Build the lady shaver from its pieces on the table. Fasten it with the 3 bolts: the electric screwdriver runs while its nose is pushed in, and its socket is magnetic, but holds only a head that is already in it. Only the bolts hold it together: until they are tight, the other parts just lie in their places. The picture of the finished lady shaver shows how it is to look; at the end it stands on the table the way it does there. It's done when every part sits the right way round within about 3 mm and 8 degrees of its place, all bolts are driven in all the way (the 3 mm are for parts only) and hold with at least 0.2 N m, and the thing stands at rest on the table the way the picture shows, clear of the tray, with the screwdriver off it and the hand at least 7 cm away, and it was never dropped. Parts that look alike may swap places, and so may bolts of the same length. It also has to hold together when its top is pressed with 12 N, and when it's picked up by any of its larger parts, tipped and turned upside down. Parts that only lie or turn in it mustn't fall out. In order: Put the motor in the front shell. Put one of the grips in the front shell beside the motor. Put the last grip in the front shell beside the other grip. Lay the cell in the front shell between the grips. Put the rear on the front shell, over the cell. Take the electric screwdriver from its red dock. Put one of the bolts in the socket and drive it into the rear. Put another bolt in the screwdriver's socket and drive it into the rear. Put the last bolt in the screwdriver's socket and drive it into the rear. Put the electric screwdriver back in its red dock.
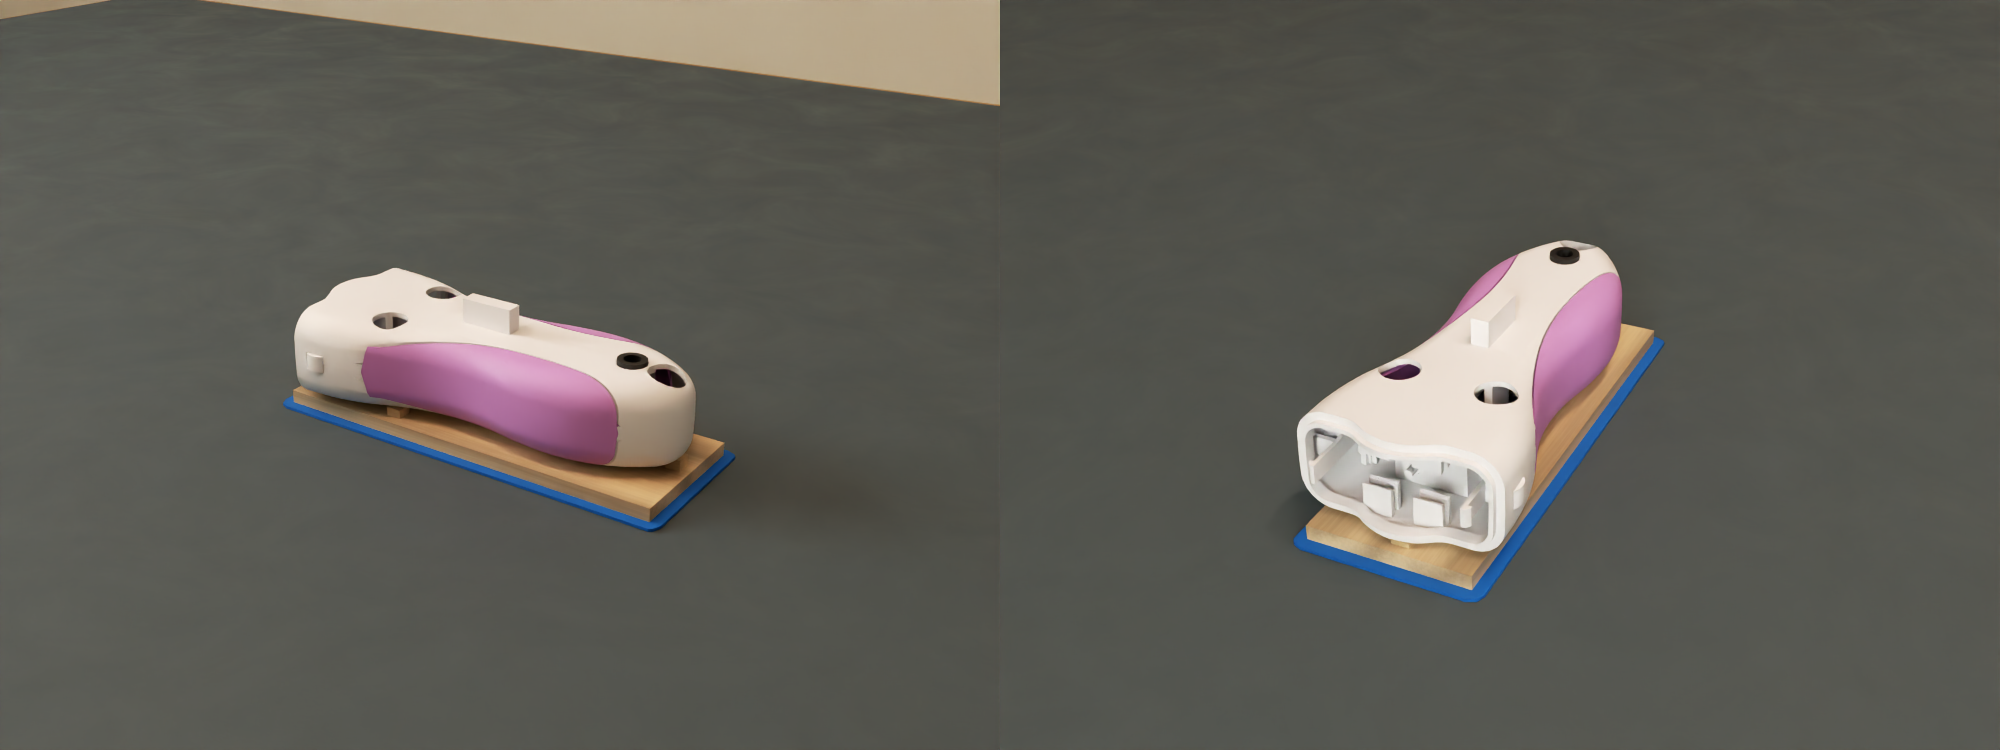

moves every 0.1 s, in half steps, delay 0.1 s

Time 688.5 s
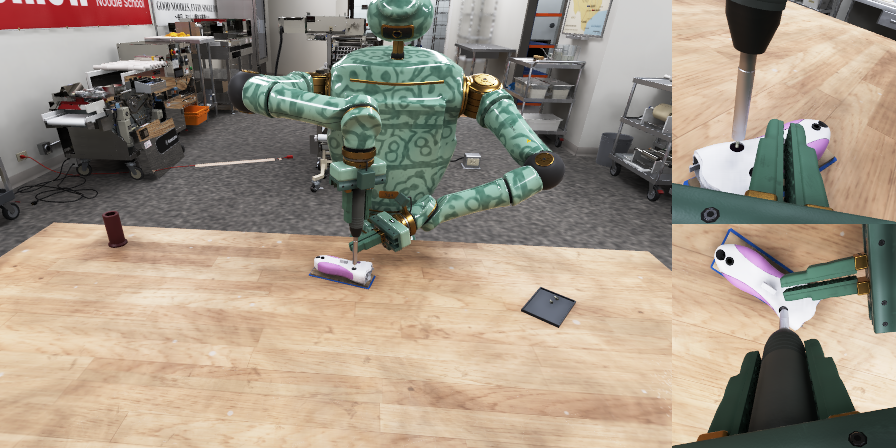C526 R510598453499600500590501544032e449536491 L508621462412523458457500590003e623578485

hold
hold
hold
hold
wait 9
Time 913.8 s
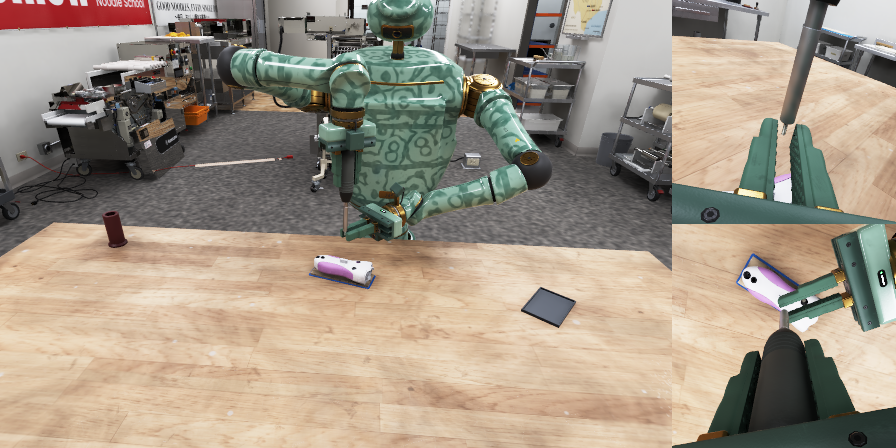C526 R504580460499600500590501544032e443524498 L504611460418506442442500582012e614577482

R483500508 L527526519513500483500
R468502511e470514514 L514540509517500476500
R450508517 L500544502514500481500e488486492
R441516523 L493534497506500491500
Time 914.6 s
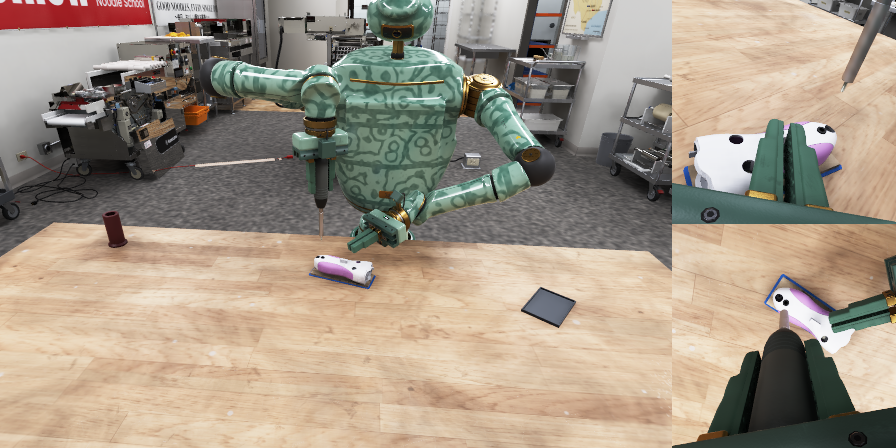C526 R489587466499600500590501544032e429531506 L508621463421523444442500582003e615575481

R500546500
R500526502
R500510502
hold
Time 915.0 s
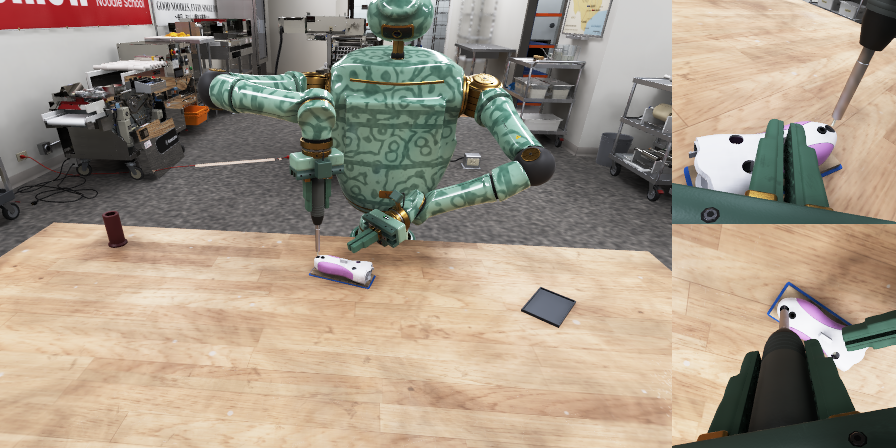C526 R488597466499600500590501544032e428537505 L508621463421524444442500582003e614574481

hold
hold
hold
R500496502
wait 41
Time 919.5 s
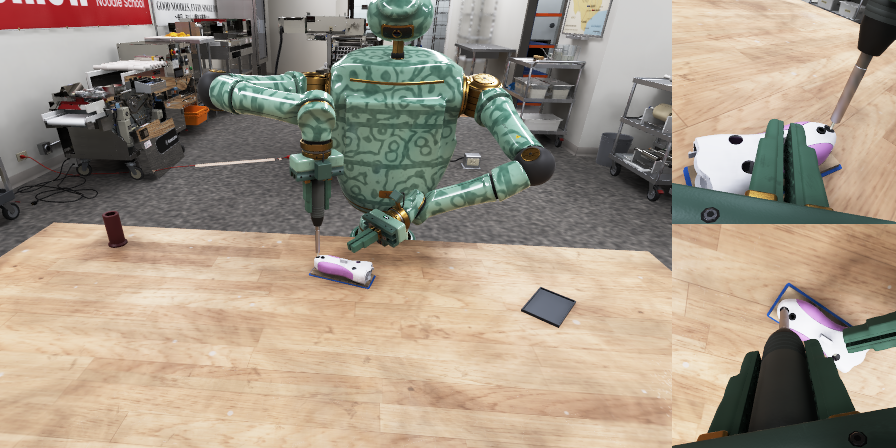C526 R488598466499600500590501544032e428538505 L508621463421524444442500582003e614574481

hold
hold
hold
hold
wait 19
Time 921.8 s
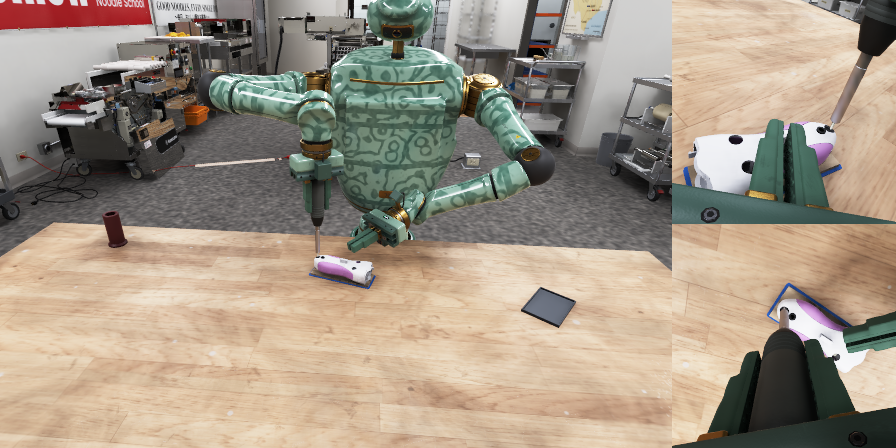C526 R488598466499600500590501544032e428538505 L508621463421524444442500582003e614574481

hold
hold
hold
hold
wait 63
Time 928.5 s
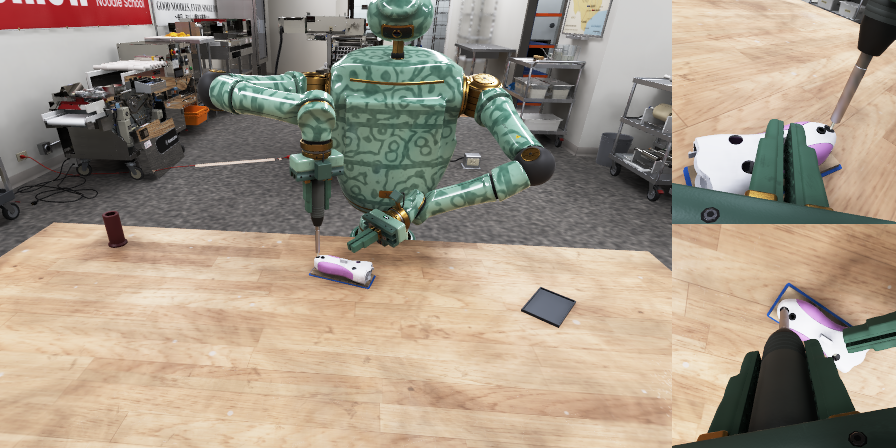C526 R488598466499600500590501544032e428538505 L508621463421524444442500582003e614574481

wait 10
R500500502
R500506500
R500510500
R502510502
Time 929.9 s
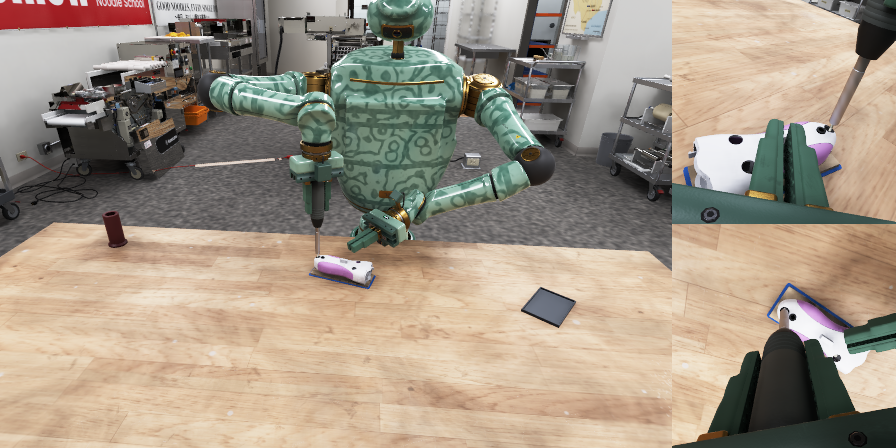C526 R488599466499600500590501544032e428538505 L508621463421524444442500582003e614574481

R502508502
hold
R500500500
hold
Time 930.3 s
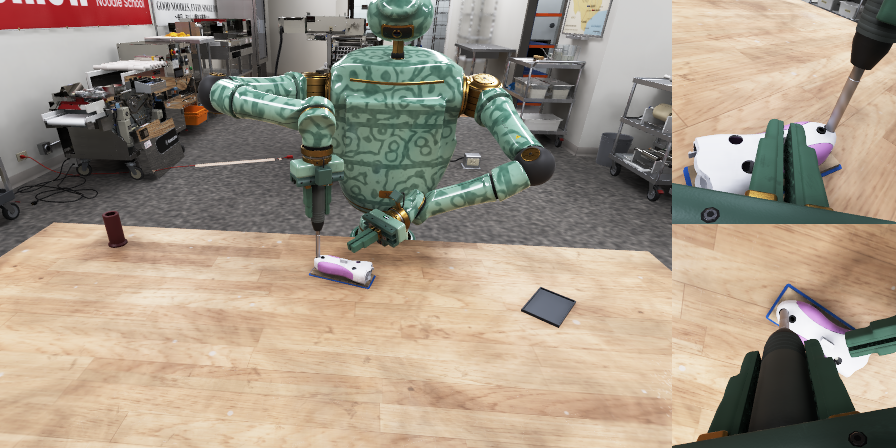C526 R488601466499600500590501544032e428539505 L508621463421524444442500582003e614574481

R500498502
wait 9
R500498500
R500500500
hold
R500500502
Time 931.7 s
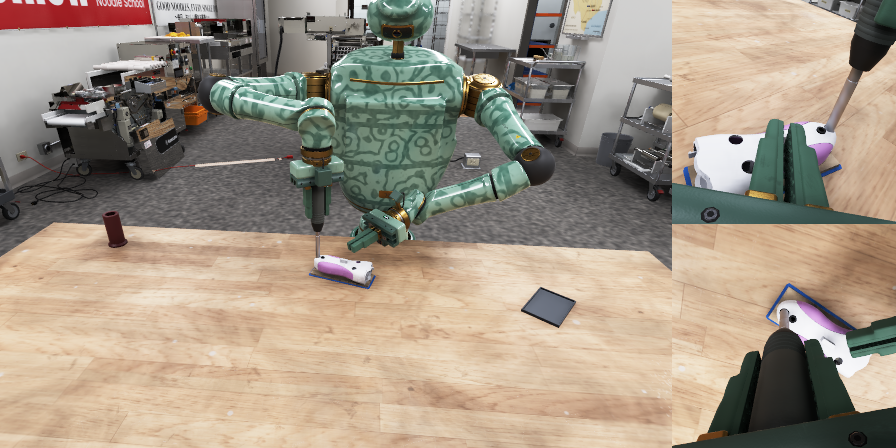C526 R488601466499600500590501544032e428540505 L508621463421524444442500582003e614574481

hold
R500500502
R500502502
hold
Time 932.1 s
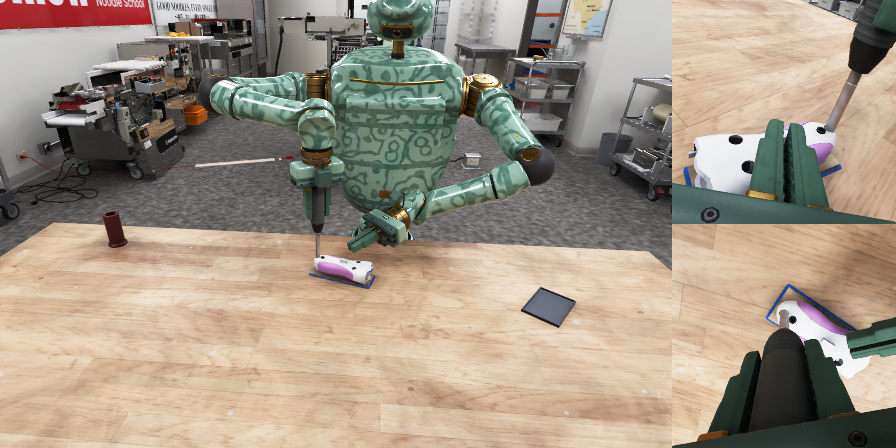C526 R488602466499600500590501544032e428540505 L508621463421524444442500582003e614574481

hold
hold
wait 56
R500500500 L500498500500500500495
R500504500 L495500497
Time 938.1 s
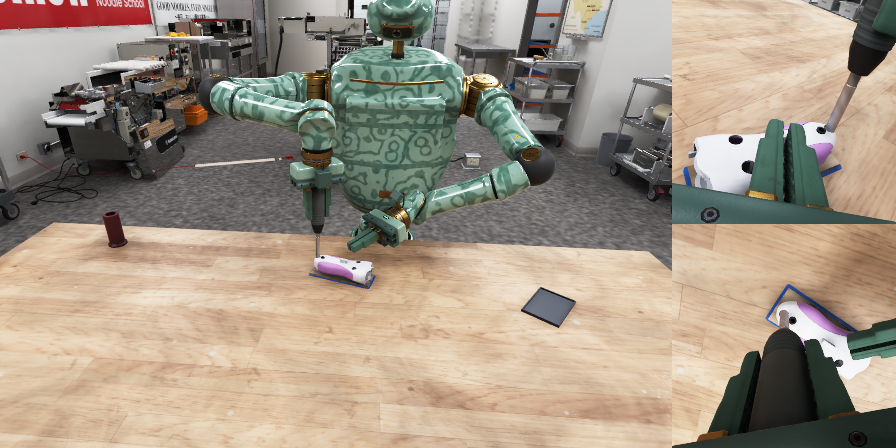C526 R488602466499600500590501544032e428540505 L508621463421524444442500582003e614574481

R502508502 L491502494
R502510502 L491502494
R500512502 L491502494
L491504494
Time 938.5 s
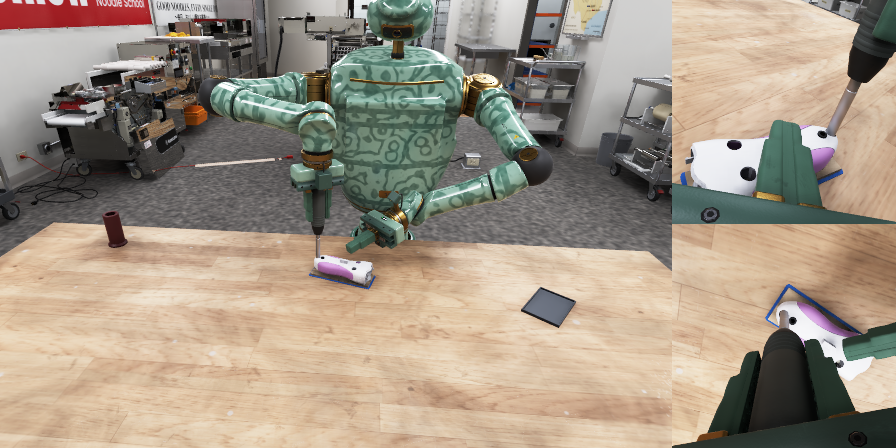C526 R488603466499600500590501544032e428541505 L506621462421524444442500582000e613575481

L491506494
R500506500 L492506493
R500508500 L492506493
L495508495
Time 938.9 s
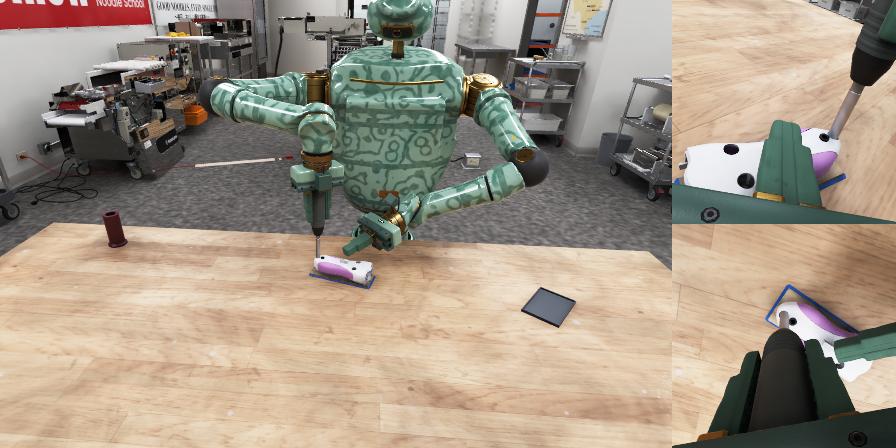C526 R488604466499600500590501544032e428541504 L504623460421524444442500582000e611575481

L498508498
L500506498
R500508502 L500504498
hold
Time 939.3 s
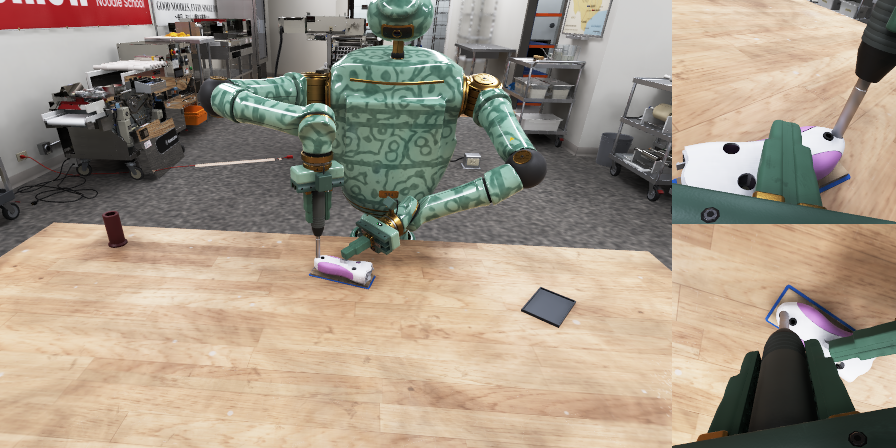C526 R488604466499600500590501544032e428541504 L504624460421524444442500582000e610576481

hold
hold
R500508502
hold
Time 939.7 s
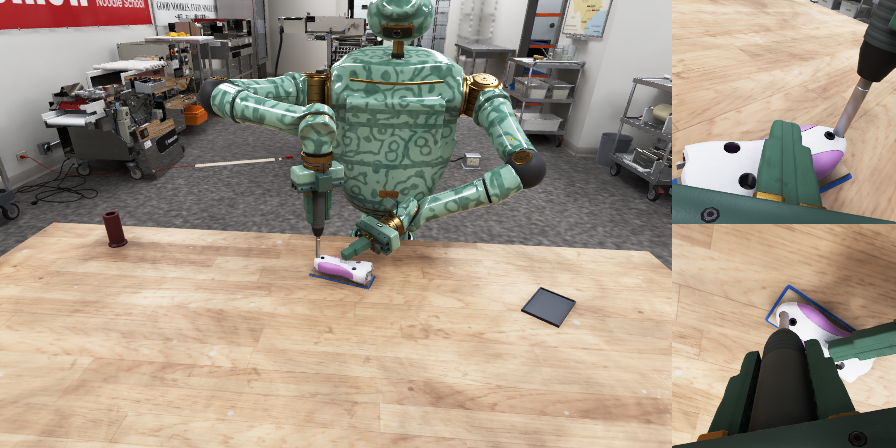C526 R488604466499600500590501544032e428541504 L504625460421524444442500582000e610577481

hold
hold
hold
hold
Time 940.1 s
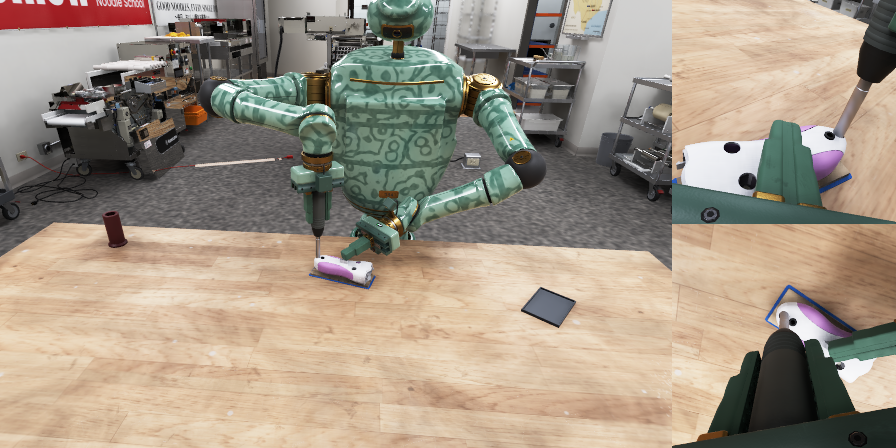C526 R488604466499600500590501544032e428541504 L504625460421524444442500582000e610577481

R498508500
hold
hold
R500508500
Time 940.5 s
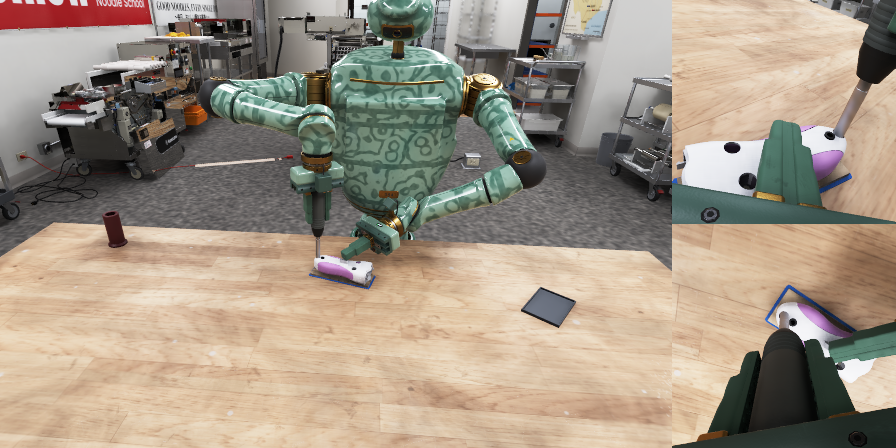C526 R488605466499600500590501544032e428542505 L504625460421524444442500582000e610577481

hold
hold
R500508502
hold
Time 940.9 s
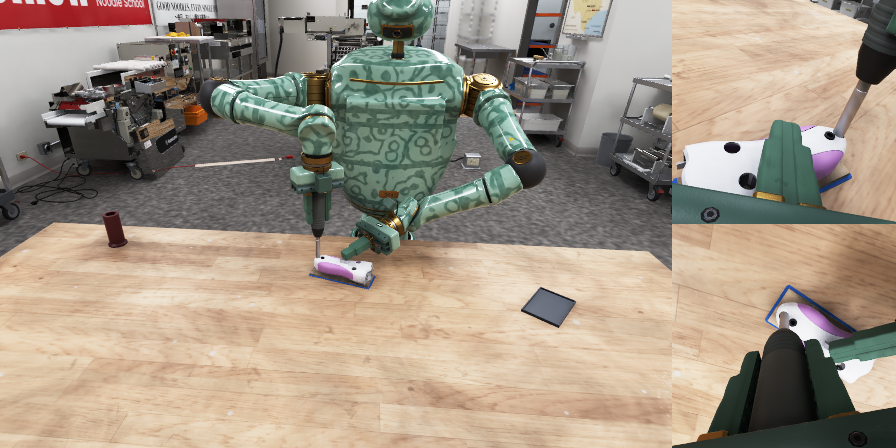C526 R488605466499600500590501544032e428542504 L504625460421524444442500582000e610577481

hold
hold
R498508502
R498510502
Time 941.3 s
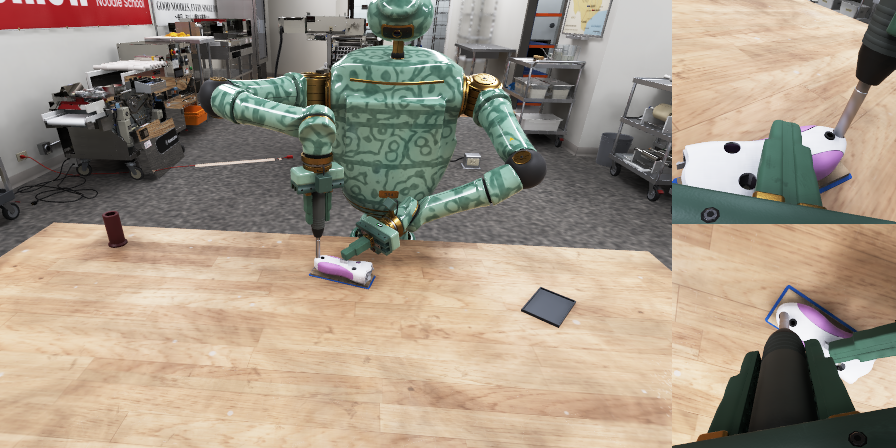C526 R488605466499600500590501544032e428542504 L504625460421524444442500582000e610577481

hold
hold
hold
R500508502
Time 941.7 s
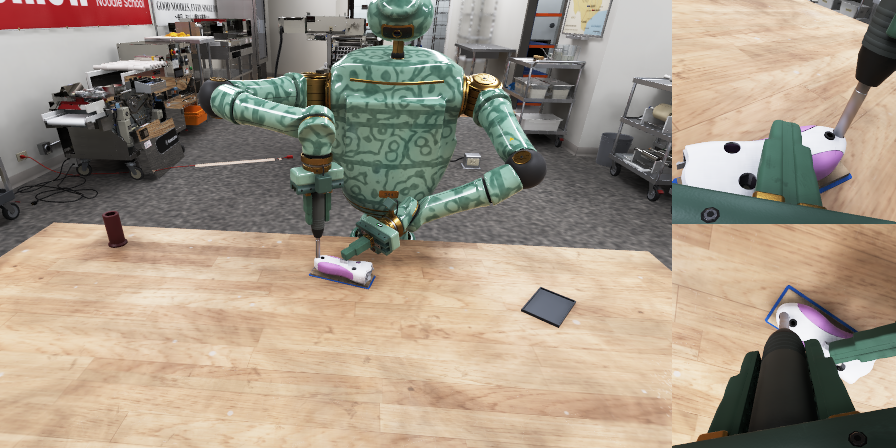C526 R488605466499600500590501544032e428542505 L504625460421524444442500582000e610577481

hold
hold
R500508500
hold
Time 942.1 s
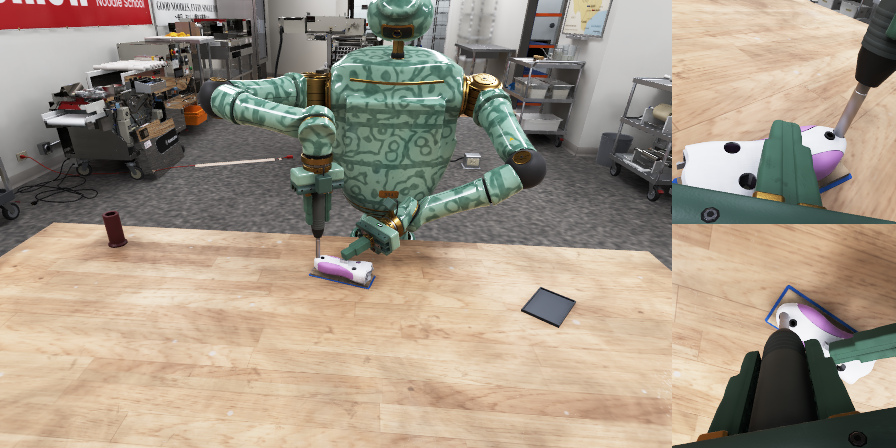C526 R488605466499600500590501544032e428542505 L504625460421524444442500582000e610577481

hold
hold
hold
hold
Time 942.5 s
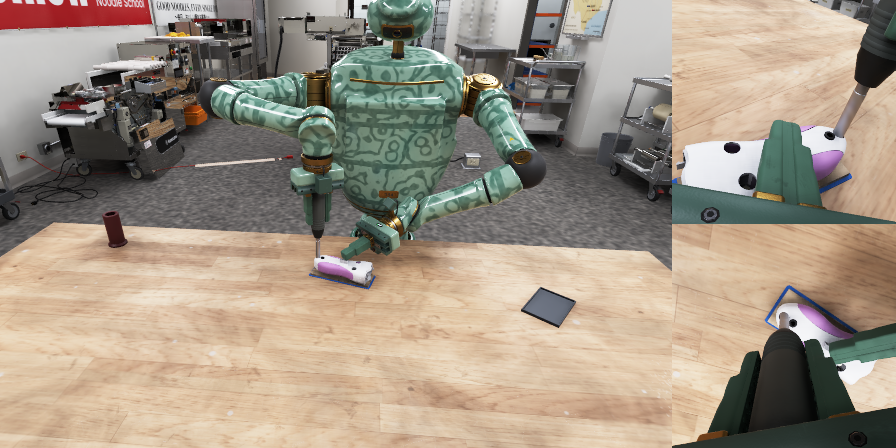C526 R488605466499600500590501544032e428542504 L504625460421524444442500582000e610577481

hold
hold
hold
hold
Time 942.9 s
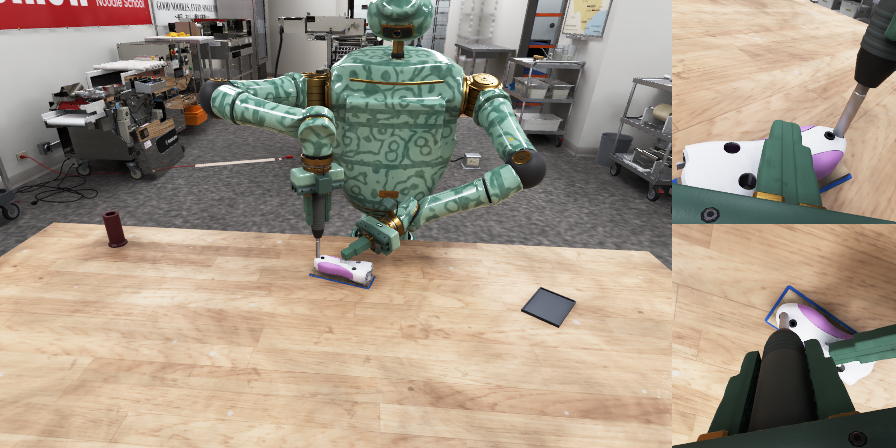C526 R488606466499600500589501545032e428542504 L504625460421524444442500582000e610577481

hold
hold
hold
hold
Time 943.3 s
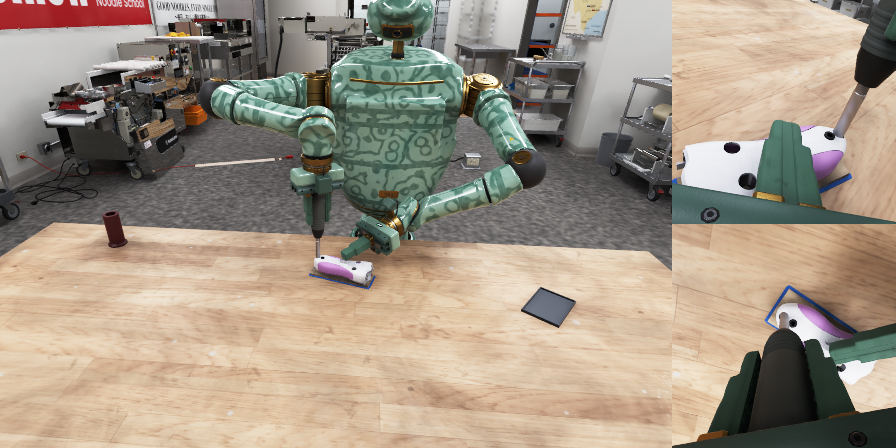C526 R488606466499600500590501544032e428542504 L504625460421524444442500582000e610577481

hold
hold
hold
hold
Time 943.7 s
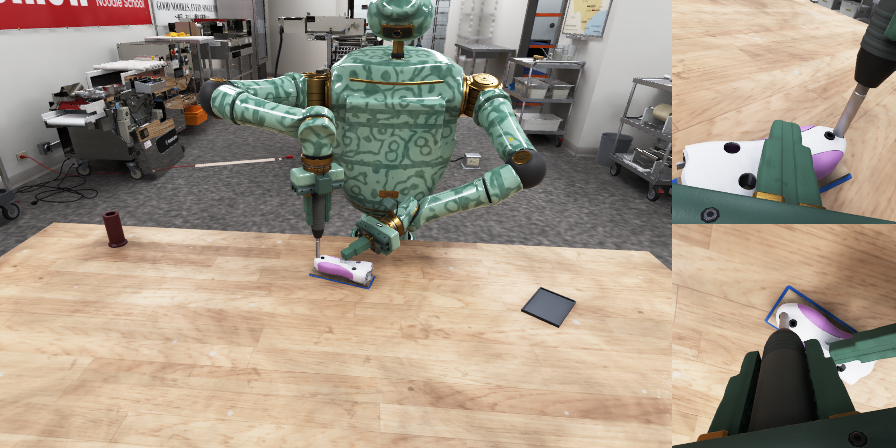C526 R488606466499600500590501544032e428542504 L504625460421524444442500582000e610577481

hold
hold
hold
hold
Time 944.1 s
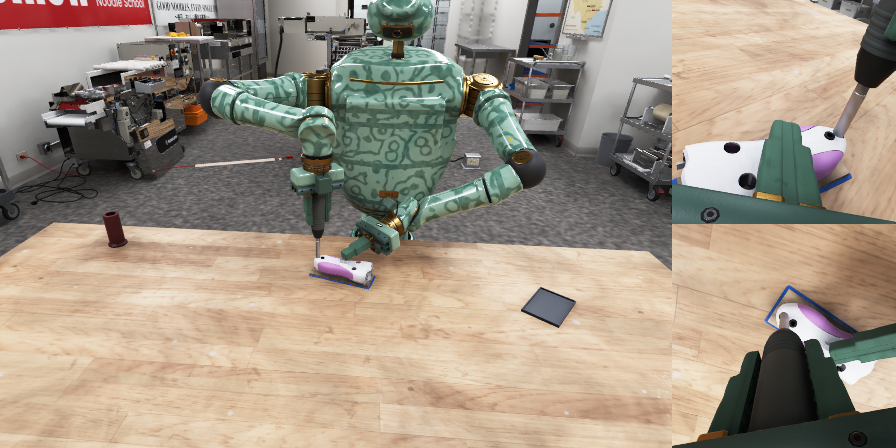C526 R488606466499600500590501544032e428542504 L504625460421524444442500582000e610577481

hold
hold
hold
hold
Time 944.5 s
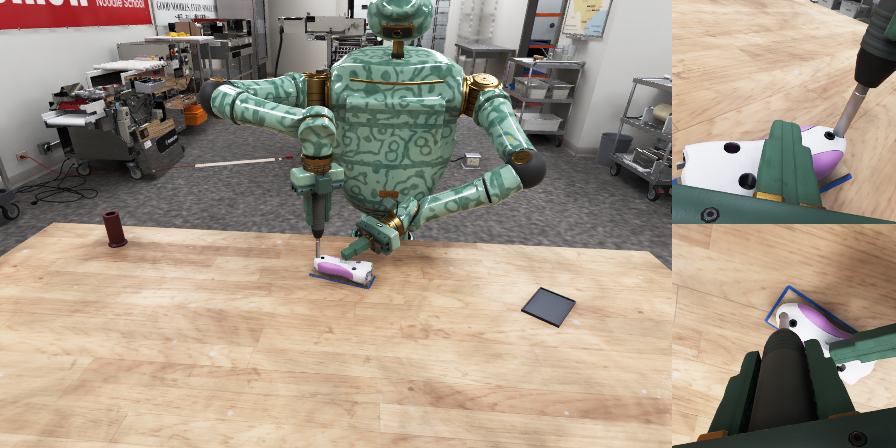C526 R488606466499600500590501544032e428542504 L504625460421524444442500582000e610577481

L500502500
hold
L500504500
hold
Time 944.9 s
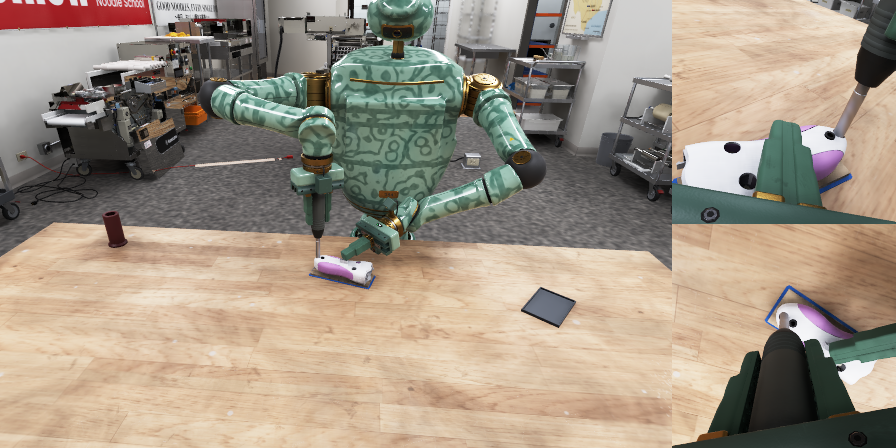C526 R488606466499600500590501544032e428542504 L504625460421523444442500582000e610577481

R500498500 L500500500
hold
hold
hold
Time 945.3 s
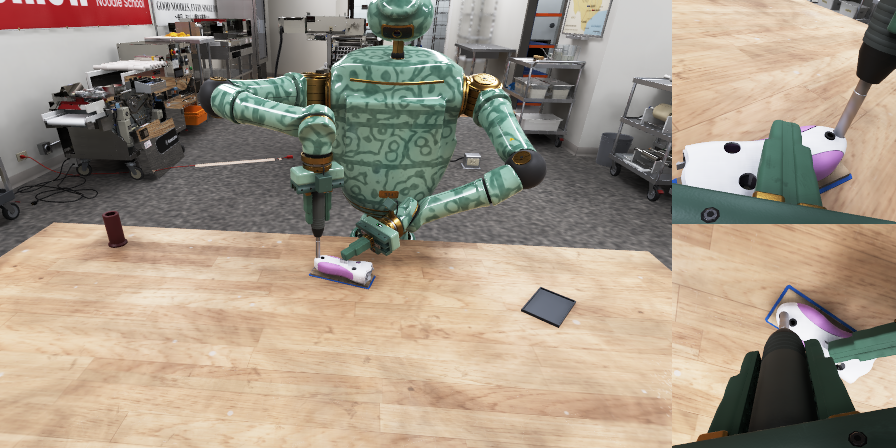C526 R488605466499600500590501544032e428542504 L504625459421523444442500582000e610577481

hold
hold
hold
hold
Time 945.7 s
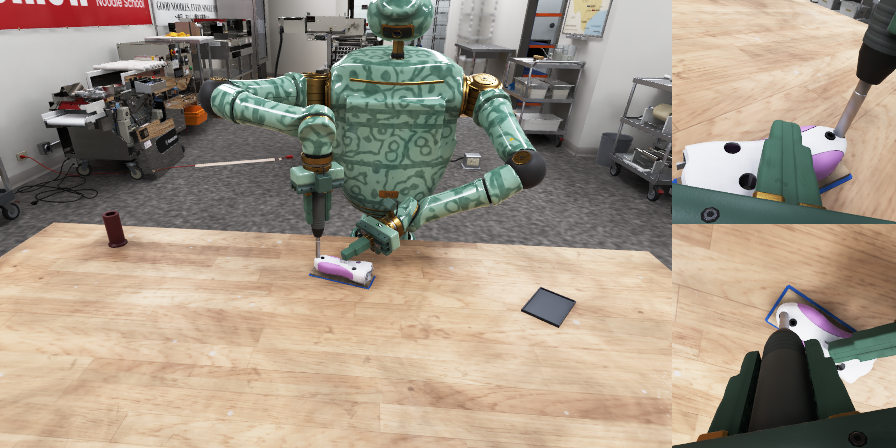C526 R488605466499600500590501544032e428542504 L504625459421524444442500582000e610577481

hold
hold
hold
hold
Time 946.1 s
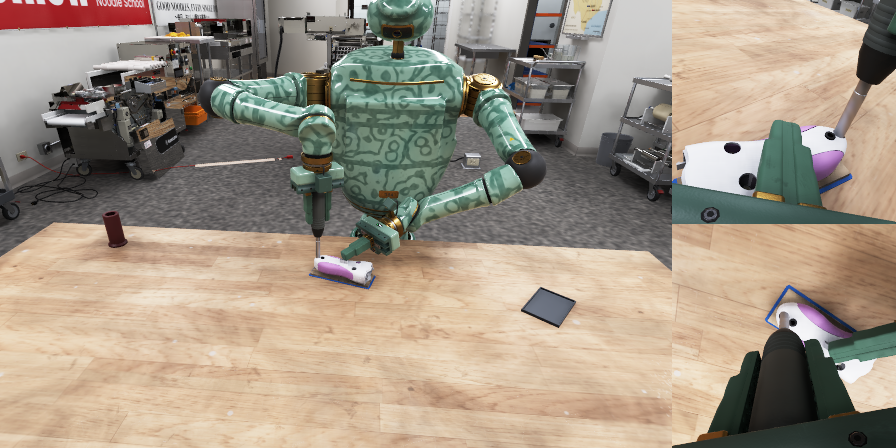C526 R488605466499600500590501544032e428542504 L504625459421524444442500582000e610577481

hold
hold
hold
hold
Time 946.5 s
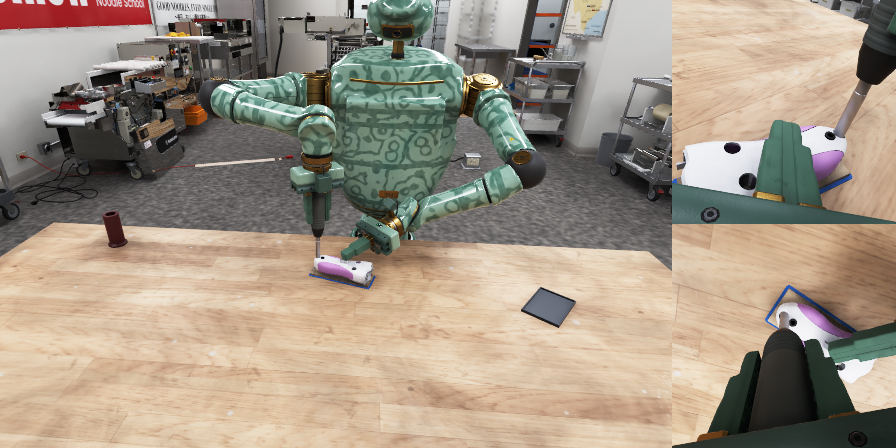C526 R488605466499600500590501544032e428542504 L504625459421524444442500582000e610577481

hold
hold
hold
hold
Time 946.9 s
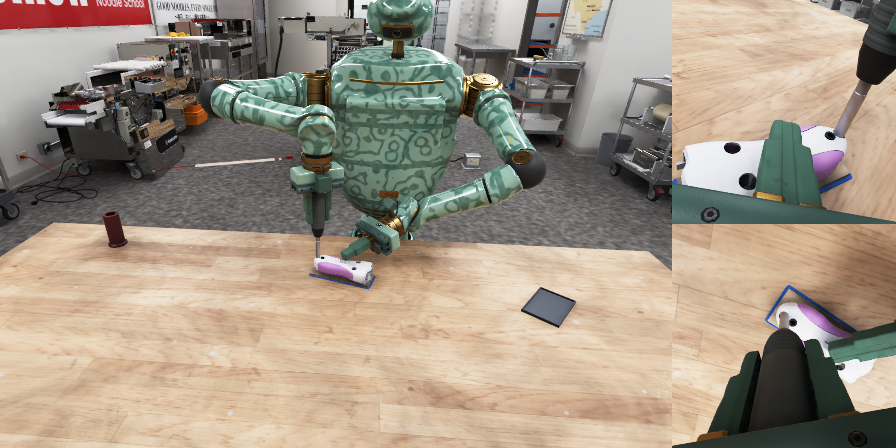C526 R488605466499600500590501544032e428542504 L504625459421524444442500582000e610577481

hold
hold
hold
hold
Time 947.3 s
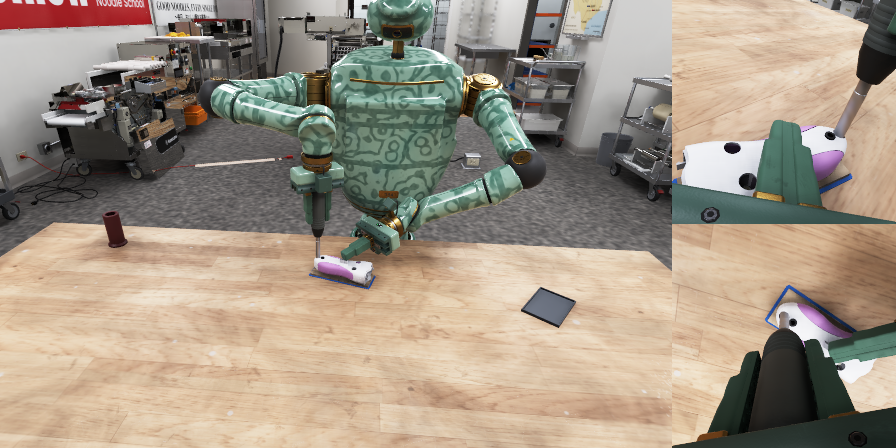C526 R488605466499600500590501544032e428542504 L504625459421524444442500582000e610577481

hold
hold
hold
hold
